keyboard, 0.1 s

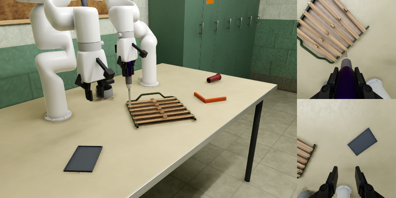R -197 292 813, 0 100 0, -68 0 -73, 40. L -102 293 1106, 2 100 -4, -54 -2 -84, 36. Camera 512, -1 37 93, 100 2 0

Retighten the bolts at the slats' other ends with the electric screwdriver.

L> x36
